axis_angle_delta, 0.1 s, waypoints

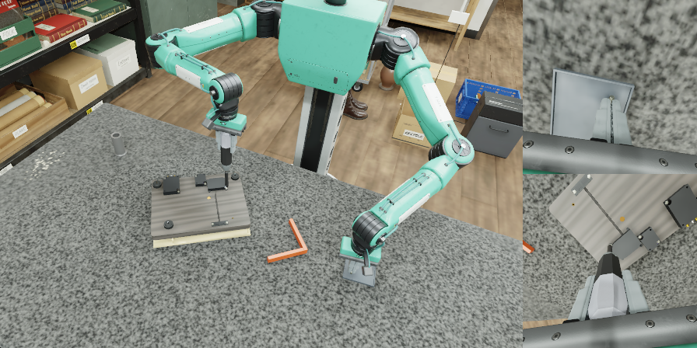R 576 -145 1010, 1 0 -100, 9 -100 0, 32. L 665 334 776, -3 0 -100, 15 -99 0, 1. Base. Camera 1359 272 1751, -67 -25 -69, -40 91 6

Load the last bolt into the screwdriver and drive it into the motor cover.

right position: -2.0 4.4 2.0; rotation: -0.73 -0.69 -0.03 0.5; gripper: 2.2
left position: 0.0 0.0 3.9; rotation: -0.13 -0.98 0.13 0.1; gripper: 0.0
base: 0.0 0.1 0.0
